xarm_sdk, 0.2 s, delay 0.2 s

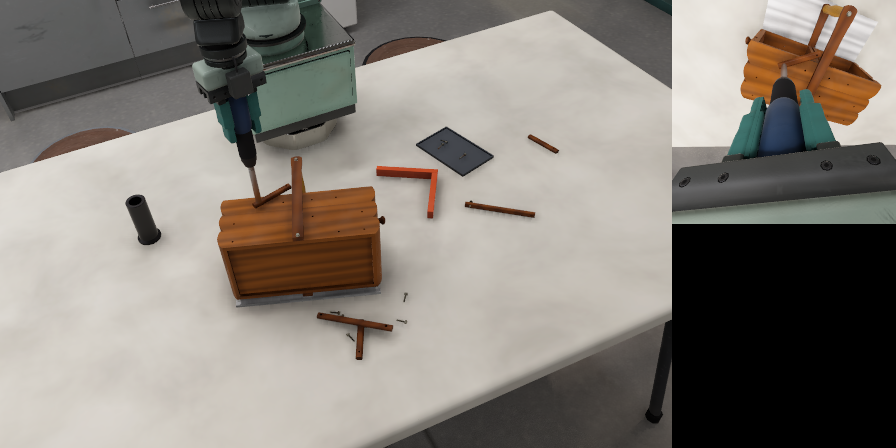R 390 -196 315, 6 -1 -100, -16 99 -2, 34. Camera 1240 -337 920, -67 22 -70, 39 92 -8
arm.set_servo_cartesian([389.9, -196.1, 315.2, -179.0, 3.6, -170.6])
arm.set_gripper_position(307)

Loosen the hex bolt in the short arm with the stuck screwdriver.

arm.set_servo_cartesian([388.8, -195.7, 313.9, -179.3, 2.8, -170.5])
arm.set_gripper_position(0)
